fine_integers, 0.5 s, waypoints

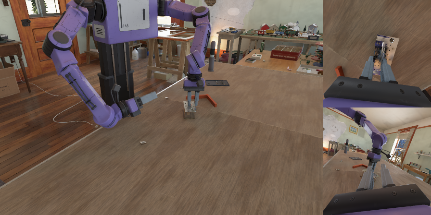R 502 -202 153, 15 97 17, 87 -21 45, 24. L 532 29 57, 0 -1 -100, -69 -72 1, 23. Base. Camera 1161 -746 524, -66 60 -45, 67 74 0
50199,-20207,15323,-9757,-13562,-17671,2388,53174,2883,5715,29074,-11735,24,2275,0,0,0

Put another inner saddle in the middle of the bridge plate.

50202,-20200,15335,-9759,-13560,-17671,2388,53188,2870,5699,29126,-11609,22,3327,1,0,-1
